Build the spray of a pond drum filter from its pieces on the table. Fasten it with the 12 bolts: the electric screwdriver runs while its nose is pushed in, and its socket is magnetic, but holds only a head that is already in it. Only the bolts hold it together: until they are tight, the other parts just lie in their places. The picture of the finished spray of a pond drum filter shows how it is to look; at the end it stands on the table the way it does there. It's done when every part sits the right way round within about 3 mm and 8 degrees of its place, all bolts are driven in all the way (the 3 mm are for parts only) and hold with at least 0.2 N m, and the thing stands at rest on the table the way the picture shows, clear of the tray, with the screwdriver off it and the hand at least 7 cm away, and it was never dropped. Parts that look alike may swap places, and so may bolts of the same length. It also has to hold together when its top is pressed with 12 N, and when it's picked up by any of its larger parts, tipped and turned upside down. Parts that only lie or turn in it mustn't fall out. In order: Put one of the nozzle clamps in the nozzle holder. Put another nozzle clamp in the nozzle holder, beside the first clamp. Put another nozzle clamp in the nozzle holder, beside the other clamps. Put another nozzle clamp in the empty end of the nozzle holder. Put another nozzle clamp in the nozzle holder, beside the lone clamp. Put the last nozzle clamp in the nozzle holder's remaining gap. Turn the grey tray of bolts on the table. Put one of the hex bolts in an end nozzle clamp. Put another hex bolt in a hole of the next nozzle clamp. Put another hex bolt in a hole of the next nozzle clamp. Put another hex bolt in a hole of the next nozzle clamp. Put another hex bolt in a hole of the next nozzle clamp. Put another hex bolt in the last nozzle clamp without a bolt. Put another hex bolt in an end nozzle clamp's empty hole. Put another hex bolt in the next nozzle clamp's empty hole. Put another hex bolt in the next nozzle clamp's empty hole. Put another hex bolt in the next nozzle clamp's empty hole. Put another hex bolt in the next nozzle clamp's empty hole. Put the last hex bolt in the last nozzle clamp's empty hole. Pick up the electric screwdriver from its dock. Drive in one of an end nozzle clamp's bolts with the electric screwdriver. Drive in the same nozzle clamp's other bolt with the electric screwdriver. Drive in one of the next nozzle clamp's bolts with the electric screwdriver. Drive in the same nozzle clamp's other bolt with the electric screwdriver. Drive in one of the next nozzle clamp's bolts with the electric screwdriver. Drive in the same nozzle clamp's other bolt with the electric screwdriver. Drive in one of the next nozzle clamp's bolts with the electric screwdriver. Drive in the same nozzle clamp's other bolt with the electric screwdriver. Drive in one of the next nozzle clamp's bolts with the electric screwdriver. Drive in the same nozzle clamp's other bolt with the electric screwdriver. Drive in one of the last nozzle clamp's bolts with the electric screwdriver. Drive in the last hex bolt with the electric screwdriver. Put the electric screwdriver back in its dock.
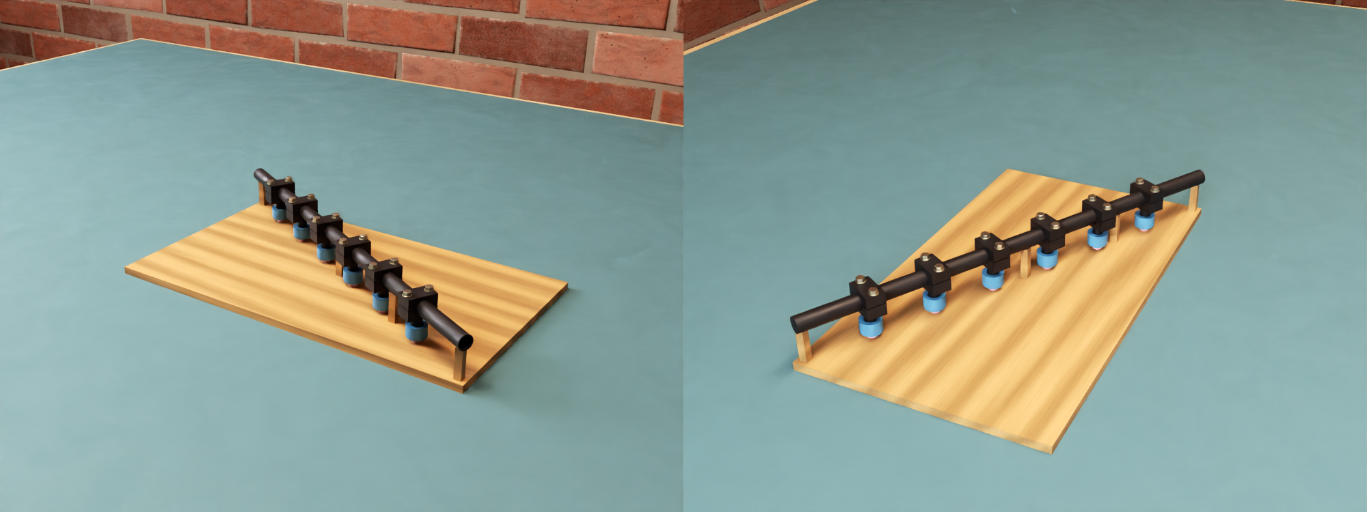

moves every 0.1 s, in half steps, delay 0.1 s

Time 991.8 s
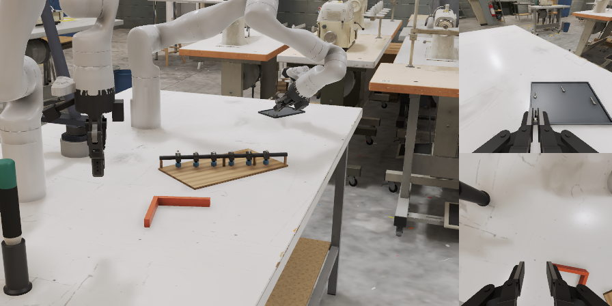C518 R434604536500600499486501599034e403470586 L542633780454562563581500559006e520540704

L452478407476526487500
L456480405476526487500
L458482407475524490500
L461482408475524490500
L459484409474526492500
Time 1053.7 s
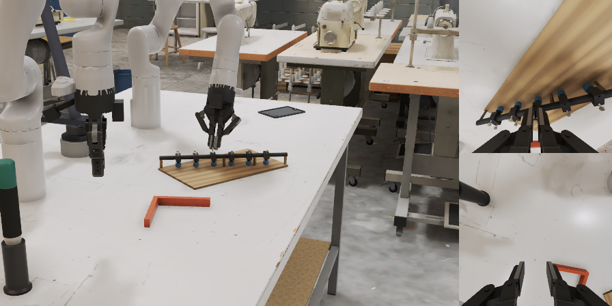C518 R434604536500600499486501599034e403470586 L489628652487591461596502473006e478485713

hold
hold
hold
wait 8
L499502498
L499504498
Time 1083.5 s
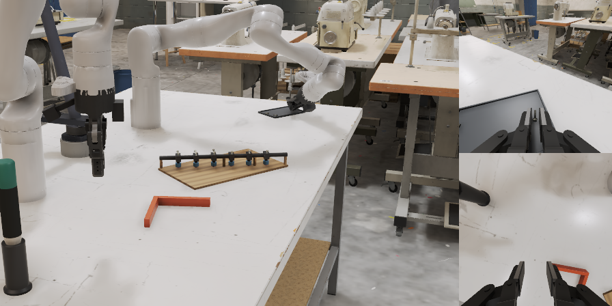C518 R434604536500600499486501599034e403470586 L560638806472554579594500533011e526554708

L499502498
hold
hold
hold
hold
hold
hold
hold
hold
hold
hold
hold
hold
hold
hold
hold
hold
hold
hold
L500502500
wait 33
L500500500
L499496498
L498490494497502499500
L493486487495502498500
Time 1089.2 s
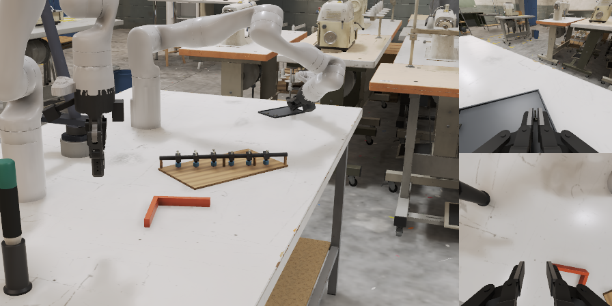C518 R434604536500600499486501599034e403470586 L560638805472554579594501533006e526554708

L491482474492504496500
L485480457490506497500
L480474439485508495500
L472474427481508494500
L467474418478510493500
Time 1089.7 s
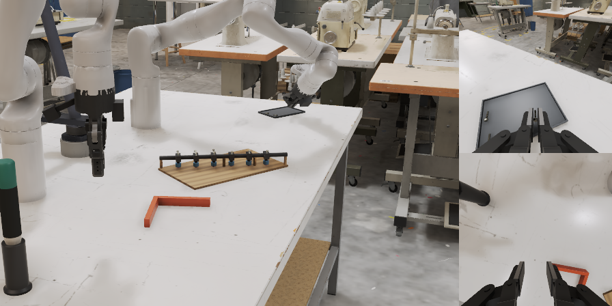C518 R434604536500600499486501599034e403470586 L556633795478562575596500528006e519541702

L465476408476512494500
L466478404476510494500
L464480405475510496500e435410496
L464484405475510496500
L464486407475512494500
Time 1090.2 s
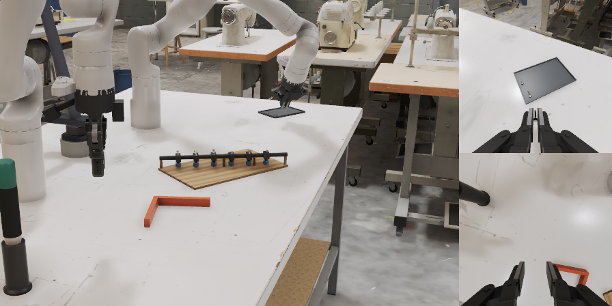C518 R434604536500600499486501599034e403470586 L547627771488578562598500519006e503518696

L462490405475510496500
L461490410475510496500
L463492407475510496500
L463490407476512498500
L464488405474512499500
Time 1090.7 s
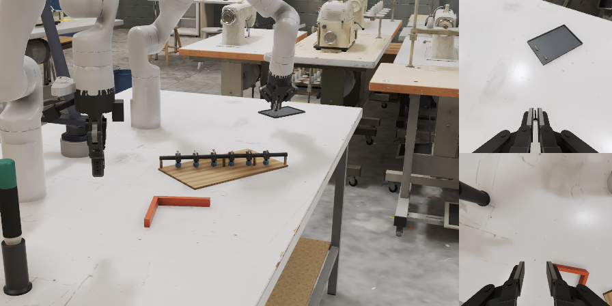C518 R434604536500600499486501599034e403470586 L537625747497590544600498509006e486500698

L466486406474510499500
L467486408474510499500
L467488408476510498500
L465490408477510500500
L464492407475512501500
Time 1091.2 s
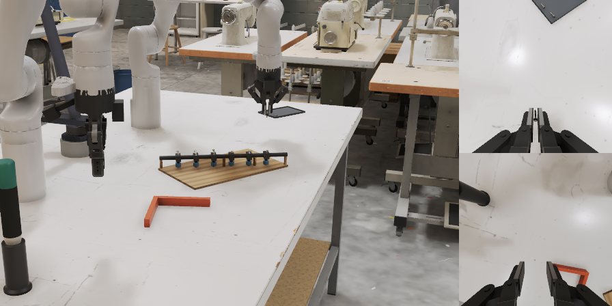C518 R434604536500600499486501599034e403470586 L528622723502597523600498499006e473488704

L463492409475512501500
L461494408473510501500
L460498406473510503500
L464500407475510502500
L464502407475512502500
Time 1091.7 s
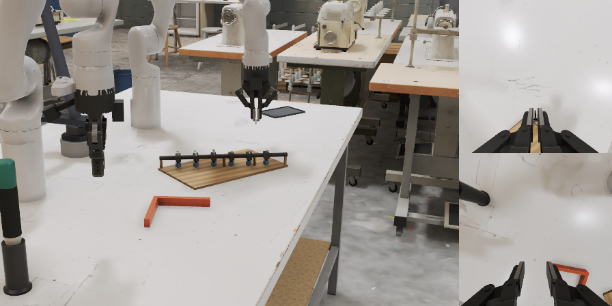C518 R434604536500600499486501599034e403470586 L518621698502600501599498490006e467482711

L465500408473512503500
L468498411473510503500
L468498411473510503500
L466500410474510505500
L465502408474510505500
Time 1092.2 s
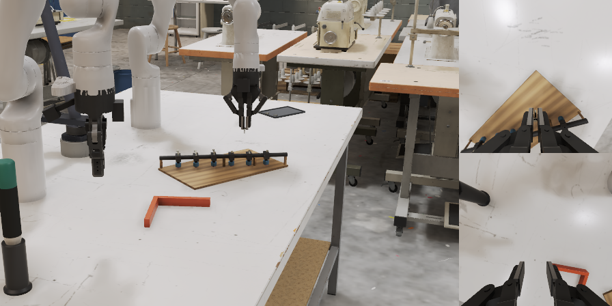C518 R434604536500600499486501599034e403470586 L509621674499598479598497480006e467480714

L467504414476510504500e532510512
L469508426480508505500
L478514444484506504500
L486518460488504502500
L494520479492502503500
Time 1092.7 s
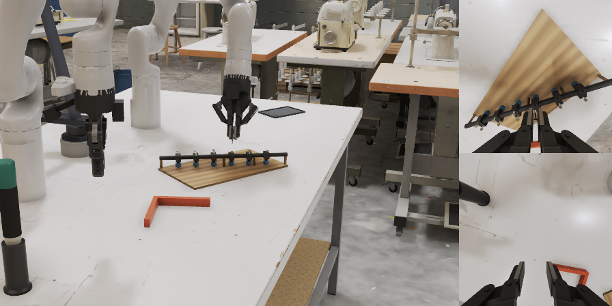C518 R434604536500600499486501599034e403470586 L501623655494593464596496474006e474483715

L497514491
L502510499
hold
hold
L503500501
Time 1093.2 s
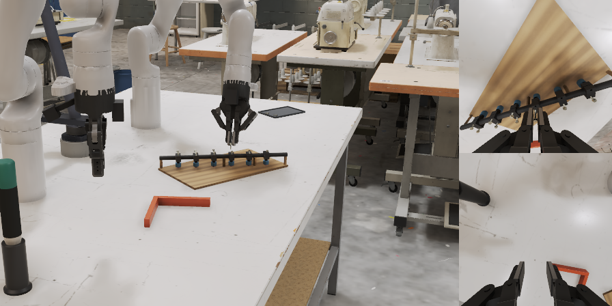C518 R434604536500600499486501599034e403470586 L501625653492592461596497473006e478485714

hold
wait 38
L500502500
L500506500497500499500
L498510501
L499510503
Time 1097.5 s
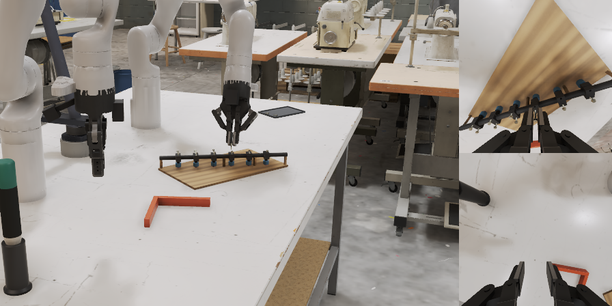C518 R434604536500600499486501599034e403470586 L501626653492592461596496473006e479485715

L498508501
hold
hold
L502500499
hold
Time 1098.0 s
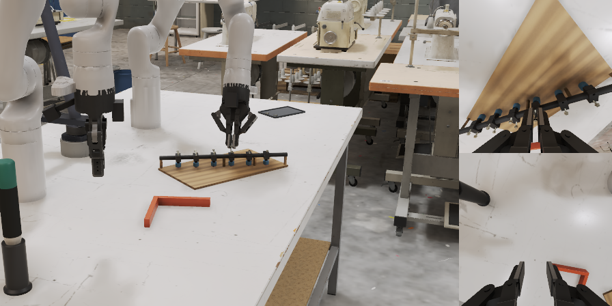C518 R434604536500600499486501599034e403470586 L501628653493591460596496473006e481486715

L499502498
hold
L499502498
hold
L500502500
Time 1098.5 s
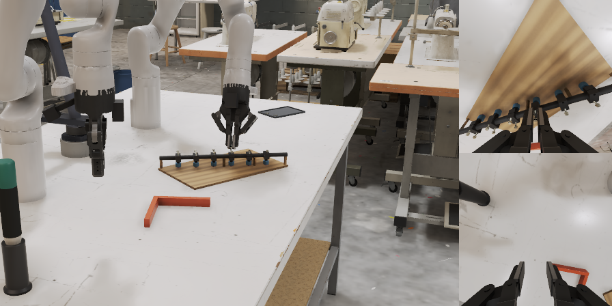C518 R434604536500600499486501599034e403470586 L501628653493591460596496473006e481486715

L500502500
hold
hold
hold
hold
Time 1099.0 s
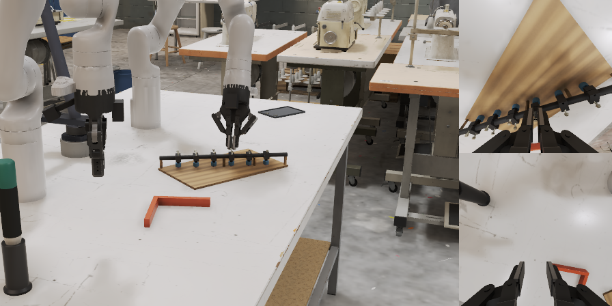C518 R434604536500600499486501599034e403470586 L501628653493591460596496473006e481487715

hold
hold
hold
hold
hold
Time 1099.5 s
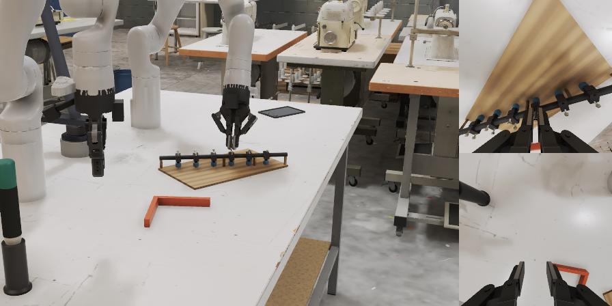C518 R434604536500600499486501599034e403470586 L501628653493591460596496473006e481487715

hold
hold
hold
hold
hold
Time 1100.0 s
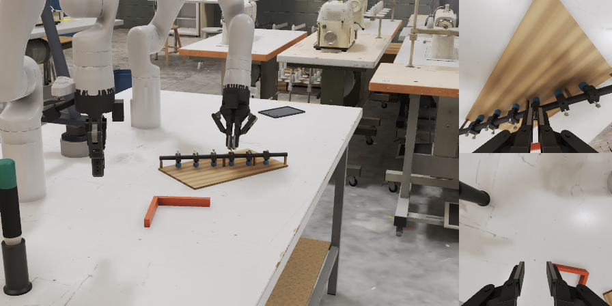C518 R434604536500600499486501599034e403470586 L501628653493591460596496473006e481487715

hold
hold
hold
hold
L500502500
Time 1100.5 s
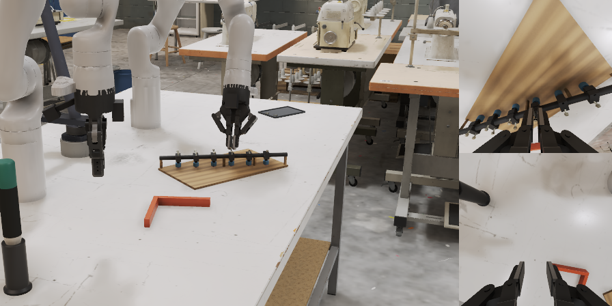C518 R434604536500600499486501599034e403470586 L501628653493591460596496473006e481487715

hold
L498504501
L497506499
hold
L500504500
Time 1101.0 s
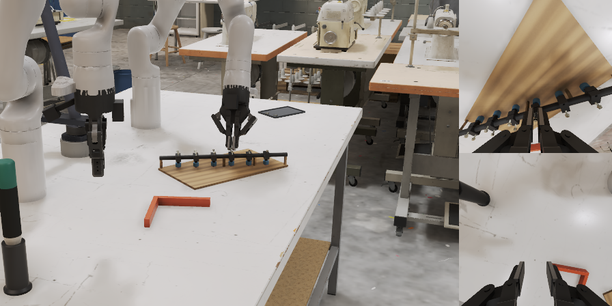C518 R434604536500600499486501599034e403470586 L501629653493592460596496473006e482487715

hold
hold
hold
hold
L500502500
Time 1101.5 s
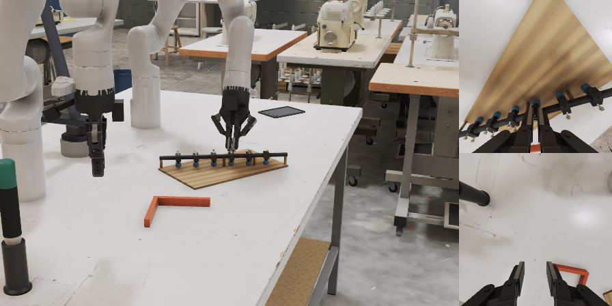C518 R434604536500600499486501599034e403470586 L501630653493591460596496473006e482487715

hold
hold
hold
hold
hold
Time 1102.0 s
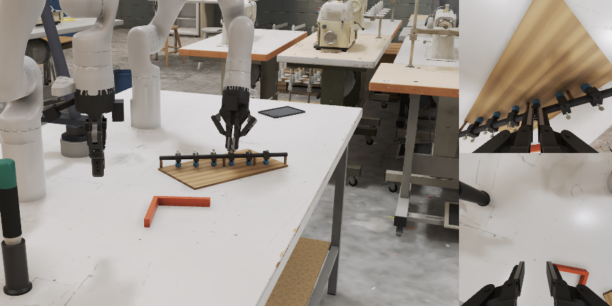C518 R434604536500600499486501599034e403470586 L501630653493591460596496473006e482487715

hold
hold
hold
hold
hold
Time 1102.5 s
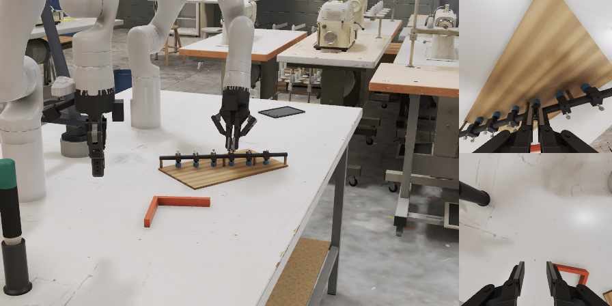C518 R434604536500600499486501599034e403470586 L501630653493591460596496473006e482487715

hold
hold
hold
hold
hold
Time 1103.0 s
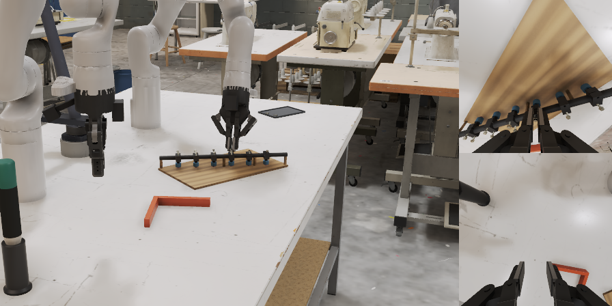C518 R434604536500600499486501599034e403470586 L501630653493591460596496473006e482487715

hold
hold
hold
hold
hold
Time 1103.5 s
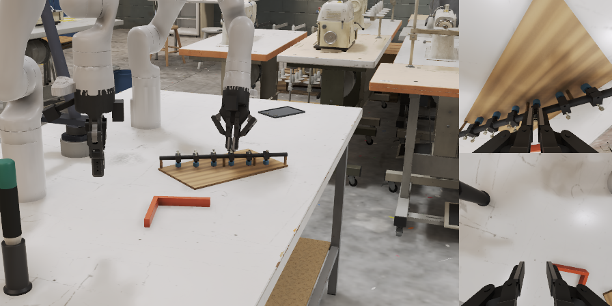C518 R434604536500600499486501599034e403470586 L501630653493591460596496473006e482487715

hold
hold
hold
hold
hold
hold
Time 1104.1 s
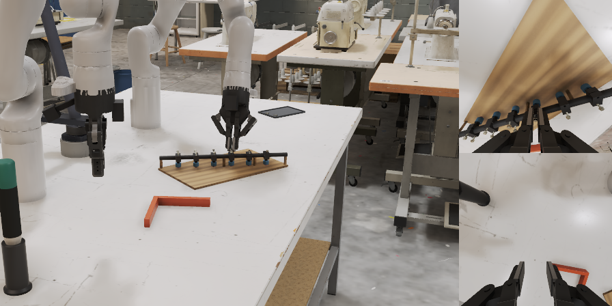C518 R434604536500600499486501599034e403470586 L501630653493591460596496473006e482487715

hold
hold
hold
hold
hold
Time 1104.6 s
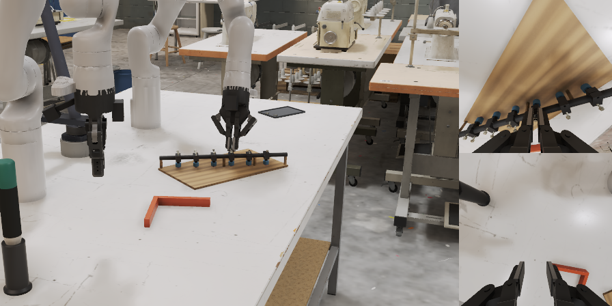C518 R434604536500600499486501599034e403470586 L501630653493591460596496473006e482487715

hold
hold
hold
hold
hold
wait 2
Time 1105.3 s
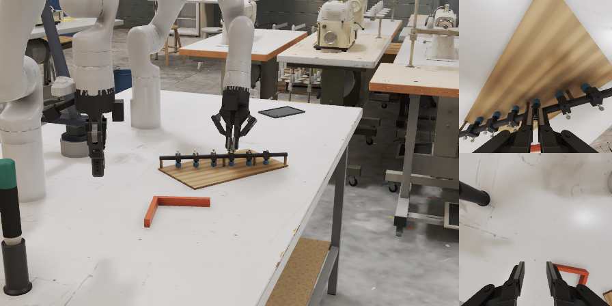C518 R434604536500600499486501599034e403470586 L501630653493591460596496473006e482487715

hold
hold
hold
hold
hold
hold
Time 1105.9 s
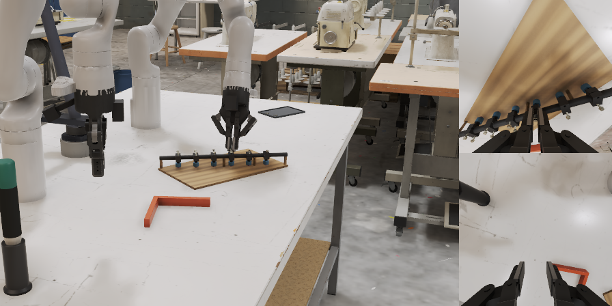C518 R434604536500600499486501599034e403470586 L501630653493591460596496473006e482487715

hold
hold
hold
hold
L500502500500500500505
hold
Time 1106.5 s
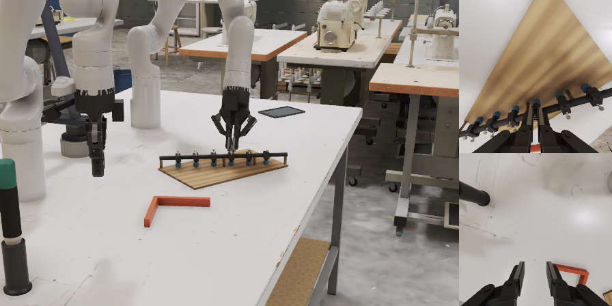C518 R434604536500600499486501599034e403470586 L501630653493591460596496473006e482487715

hold
hold
hold
hold
hold
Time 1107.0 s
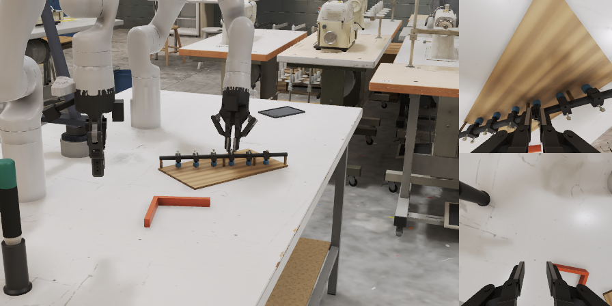C518 R434604536500600499486501599034e403470586 L501630653493591460596496473011e483488715

hold
hold
hold
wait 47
L500494500
L501488502
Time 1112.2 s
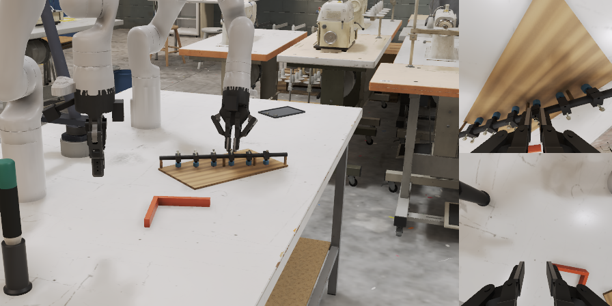C518 R434604536500600499486501599034e403470586 L501630653493591460596496473011e483488715

L503482509502498499500
L507480521506494498500
L513478538511490496500
L520480556518486496500
L525486576525482498500
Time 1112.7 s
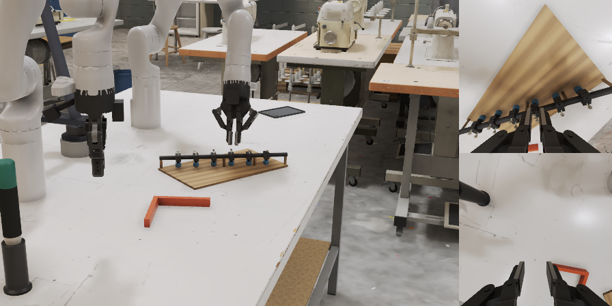C518 R434604536500600499486501599034e403470586 L502626657496593463597495477011e476484715

L532492589528478496500
L536494595531476497500
L539494597532476499500
L540500594534476501500
L540504594534476501500
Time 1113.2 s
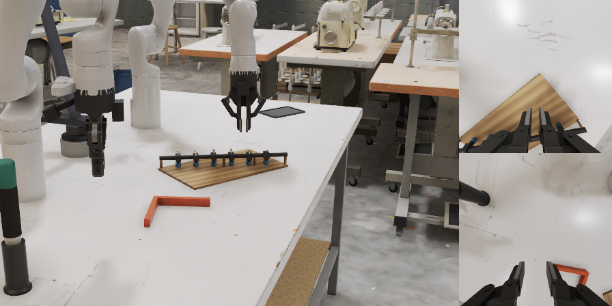C518 R434604536500600499486501599034e403470586 L510622680502599486600497495011e465481711

L539504597532476501500
L541502598533476503500
L539504597534476505500
L538506595532476508500
L536510595531474508500
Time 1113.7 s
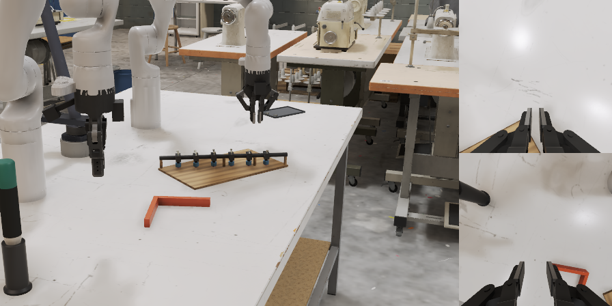C518 R434604536500600499486501599034e403470586 L520623704500599514599497516011e466487700

L534510596531474510500
L532510595531476510500
L531508597529476511500
L531508597528476513500
L533510599529474515500e585574495
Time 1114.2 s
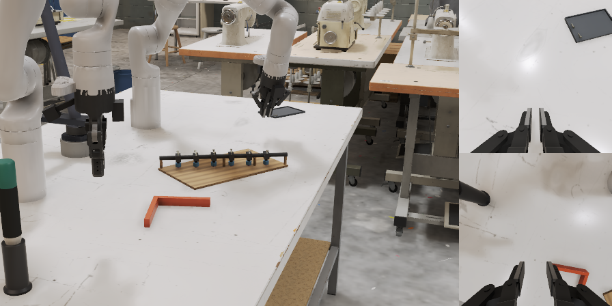C518 R434604536500600499486501599034e403470586 L529624729486591538593499537011e480501691

L534514596527474516500
L534516596527474516500
L537516593526476518500
L539518590524476519500
L537520591524476519500
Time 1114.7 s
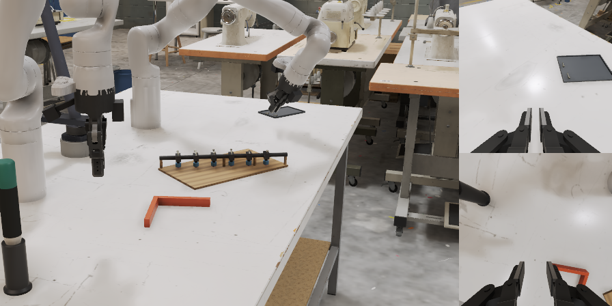C518 R434604536500600499486501599034e403470586 L538627753464577553582500557011e504523693

L534524590522476520500
L528526584519478519500
L519524578514480516500
L511522560511486513500
L505520543507492508500
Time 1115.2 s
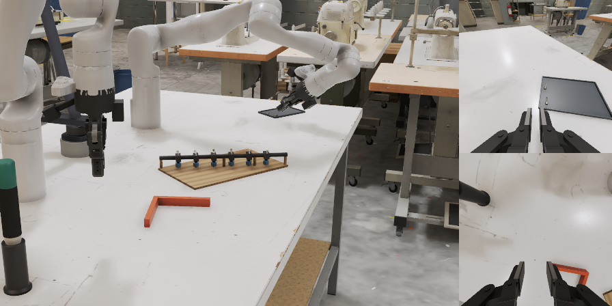C518 R434604536500600499486501599034e403470586 L546632775441559556569500572011e526550710

L500516519503496503500
L499508509
L499504504500500500500
hold
hold
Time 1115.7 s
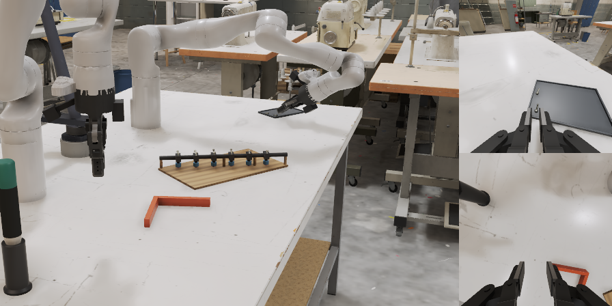C518 R434604536500600499486501599034e403470586 L546635781437555555566500575011e530558716

hold
hold
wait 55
L495502504500502500500
L491504510500504500500
L484504514500506500500
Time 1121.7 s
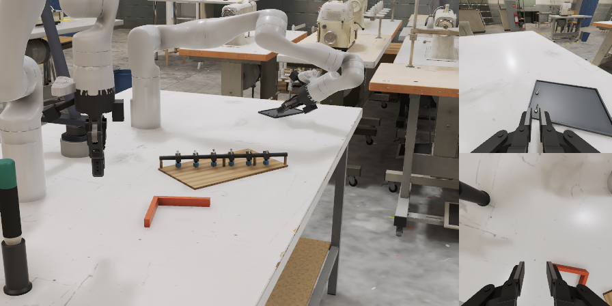C518 R434604536500600499486501599034e403470586 L546635781437555555566500575011e529558716

L485504516500506500500
L490508512
L496508506500502500500
L499508503
L500506500
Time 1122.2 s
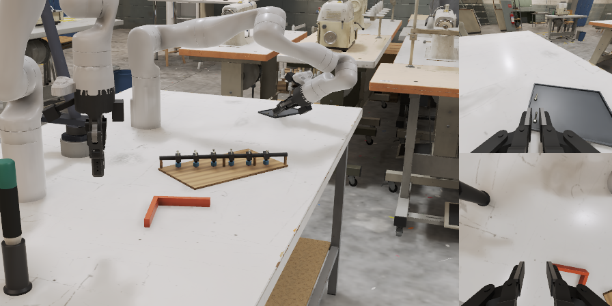C518 R434604536500600499486501599034e403470586 L543637785439554557569500573011e528556713

L503506501
L505504502
L505506502
L503506503
hold
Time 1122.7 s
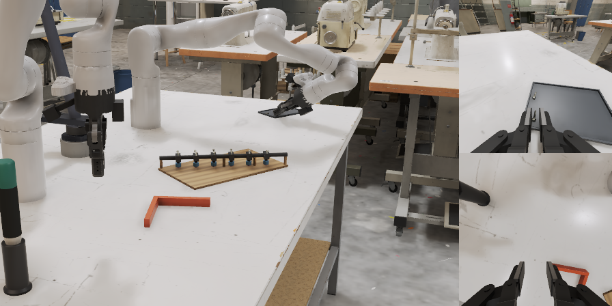C518 R434604536500600499486501599034e403470586 L544638785439554558569501572011e529557714

L503502503
L503500501
L503500503
L501500502
L498498501
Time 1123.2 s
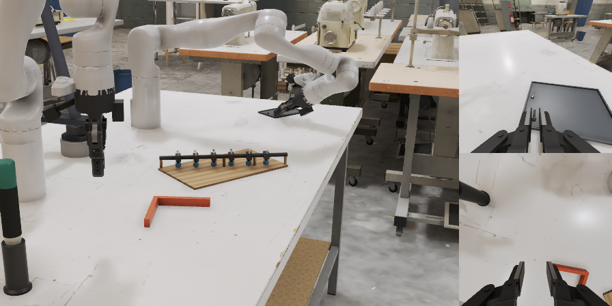C518 R434604536500600499486501599034e403470586 L544638785439554558569500572011e529557715

hold
hold
L499498498
hold
hold
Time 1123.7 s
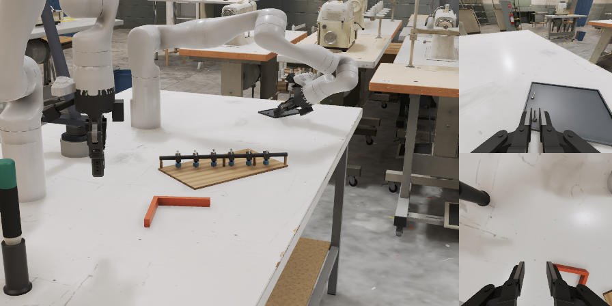C518 R434604536500600499486501599034e403470586 L544638785439554558569500572011e529557714

hold
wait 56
L500500500500502500500
hold
L500502500500502500500
L500504500500502500500
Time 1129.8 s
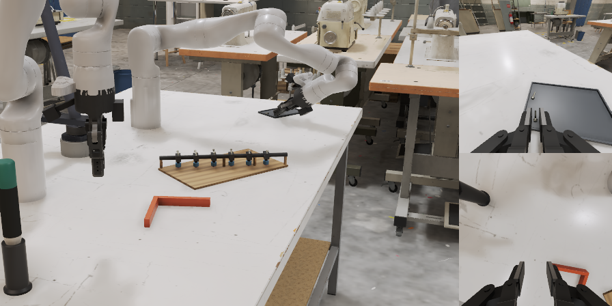C518 R434604536500600499486501599034e403470586 L544638785440554558570500572011e529557714

L499506498
hold
hold
L499504498500500500494
L499504498500500500494
L499504498500500500494
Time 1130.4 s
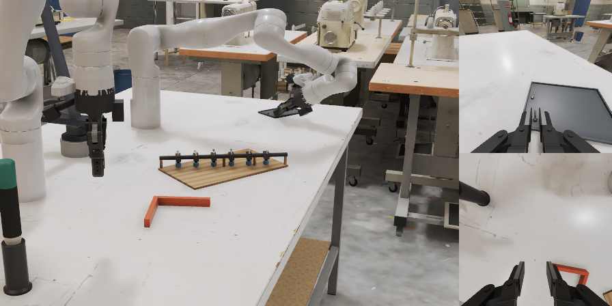C518 R434604536500600499486501599034e403470586 L544638785440554559570500571007e528557713

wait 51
L500502500
L498500501
L497492497497502499500
L495484487497502497500
L494476472493504492500
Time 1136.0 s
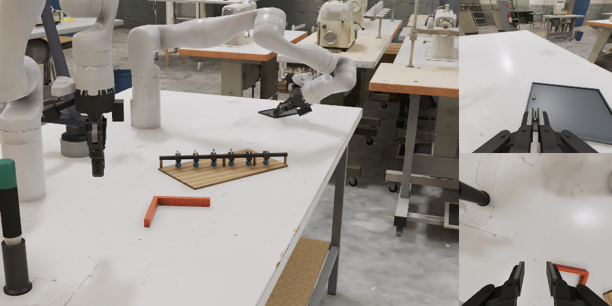C518 R434604536500600499486501599034e403470586 L543638785441555559571501571006e528556713

L489474457490506489500
L486468437485510486500
L482468413481512483500
L478472402479514482500
L476478402476514481500
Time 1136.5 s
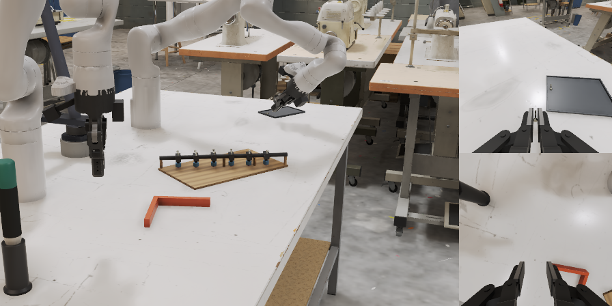C518 R434604536500600499486501599034e403470586 L540630769452568555576500565006e518537702

L477480406476514481500
L479480406474514482500
L478484402475514483500
L476484402475514483500
L474486397473514484500
